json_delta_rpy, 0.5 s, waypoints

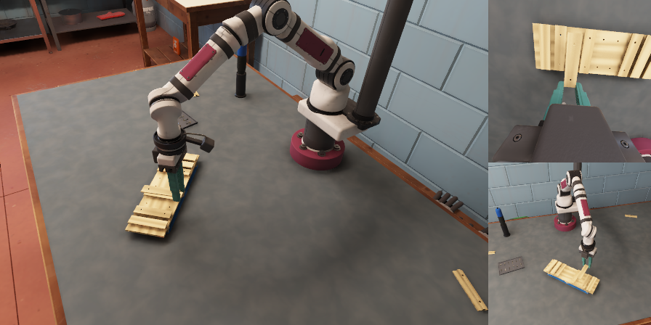R 484 25 88, -1 3 -100, -67 -74 -1, 22. Camera 667 580 685, -42 -63 -66, -85 53 4

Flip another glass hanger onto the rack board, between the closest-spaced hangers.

{"arm": {"position": {"x": 1.5, "y": -3.5, "z": -35.4}, "rotation": {"roll": -1.7, "pitch": -0.7, "yaw": 0.5}, "grip": 0.20}}
